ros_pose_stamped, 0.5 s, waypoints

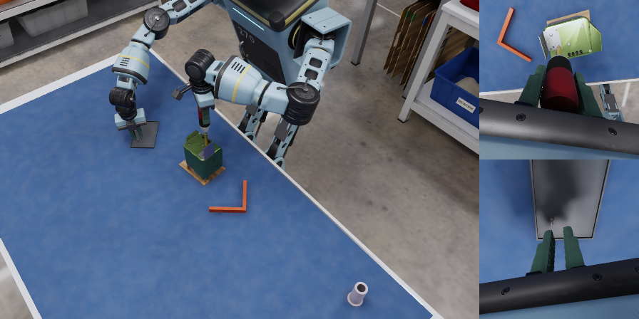R 604 -117 44, -7 7 -100, -90 42 9, 14. L 475 179 315, 1 0 -100, -34 -94 0, 37. Base. Camera 1013 1024 1329, -40 -48 -78, -78 63 1
right_pose: {position: {x: 0.6045, y: -0.1170, z: 0.0439}, orientation: {x: 0.534, y: -0.844, z: -0.046, w: 0.011}}
right_gripper: {position: 0.0137}
left_pose: {position: {x: 0.4748, y: 0.1795, z: 0.3147}, orientation: {x: -0.985, y: 0.172, z: -0.003, w: 0.002}}
left_gripper: {position: 0.0375}
base: {forward: 0.0000, left: 0.0000, turn_left: 0.000}

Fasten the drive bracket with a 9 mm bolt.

right_pose: {position: {x: 0.6110, y: -0.1210, z: 0.0366}, orientation: {x: 0.438, y: -0.899, z: 0.000, w: 0.001}}
left_pose: {position: {x: 0.4745, y: 0.1796, z: 0.3162}, orientation: {x: -0.985, y: 0.172, z: -0.003, w: 0.002}}
left_gripper: {position: 0.0275}
base: {forward: 0.0001, left: 0.0001, turn_left: 0.000}
